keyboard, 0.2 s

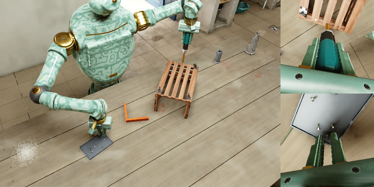R -194 1008 679, 0 100 -1, -100 0 7, 14. L 271 723 1116, 0 100 0, -97 0 23, 29. Base. Camera 1038, 0 72 70, 100 -1 0

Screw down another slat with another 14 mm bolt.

L> d1 f3 s1 x29
